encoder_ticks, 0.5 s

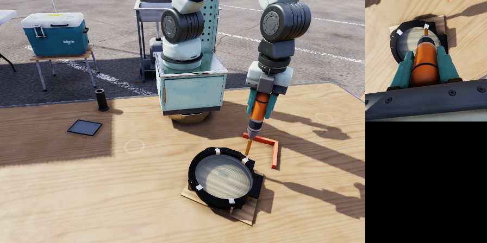R joints -30 22 -11 119 7 39 52, 376 112 254, 0 0 -100, 60 80 0, 37. Camera 814 -186 591, -77 16 -62, 18 98 2
1704,2299,1918,3405,2124,2496,2634,37

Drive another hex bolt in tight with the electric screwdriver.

1703,2317,1921,3402,2129,2480,2635,26
